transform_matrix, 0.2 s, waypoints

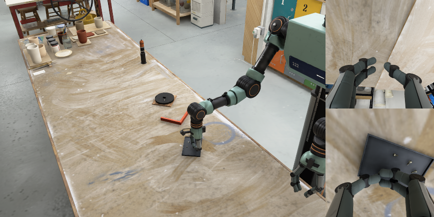R 579 -212 16, 0 0 -100, -27 -96 0, 0, tips 0 -7 130, 12 8 130, -12 5 130. L 500 360 226, 36 10 -93, -18 98 4, 17, tips 0 18 146, 12 -16 146, -12 -16 146. Base. Camera 1227 808 1108, -35 -75 -57, -89 46 -6
right matrix: 0.964 -0.266 0.002 0.579 -0.266 -0.964 0.005 -0.212 0.001 -0.005 -1.000 0.016; gripper: 0.000; thumb: 0.000 -0.007 0.130; index: 0.012 0.008 0.130; middle: -0.012 0.005 0.130
left matrix: -0.916 -0.183 0.356 0.500 -0.156 0.982 0.102 0.360 -0.368 0.038 -0.929 0.226; gripper: 0.017; thumb: 0.000 0.018 0.146; index: 0.012 -0.016 0.146; middle: -0.012 -0.016 0.146
base: 0.000 0.000 0.000

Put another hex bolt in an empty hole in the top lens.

right matrix: 0.964 -0.266 0.002 0.579 -0.266 -0.964 0.005 -0.212 0.000 -0.005 -1.000 0.018; thumb: 0.000 -0.007 0.129; index: 0.012 0.007 0.130
left matrix: -0.917 -0.183 0.356 0.500 -0.156 0.982 0.103 0.360 -0.368 0.039 -0.929 0.226; index: 0.012 -0.015 0.146
